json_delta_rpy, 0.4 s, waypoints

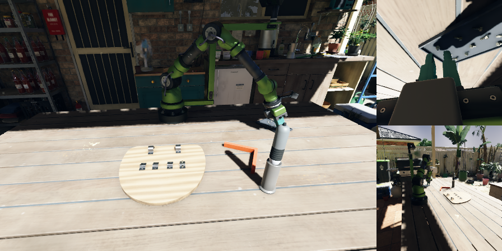R 220 508 32, 0 48 -88, -100 0 0, 16. Camera 906 29 422, -88 5 -47, 7 100 -2

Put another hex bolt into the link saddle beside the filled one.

{"arm": {"position": {"x": 0.6, "y": 0.6, "z": -10.6}, "rotation": {"roll": 0.0, "pitch": -0.1, "yaw": 0.3}, "grip": 0.12}}
